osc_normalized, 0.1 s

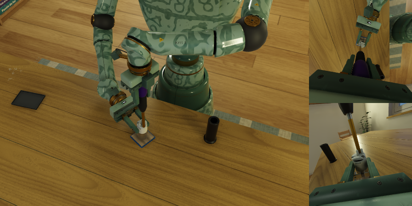R 471 -17 64, 49 86 -14, 87 -50 0, 35. L 482 -3 244, 0 -1 -100, -90 43 -1, 35. Base. Camera 1076 285 989, -60 -25 -76, -36 93 -1

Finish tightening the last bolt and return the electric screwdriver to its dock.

[0.000, 0.000, 0.000, 0.000, 0.000, 0.000, 0.40, 0.001, 0.000, 0.011, 0.000, 0.000, 0.000, 0.55, 0.000, 0.000, 0.000]
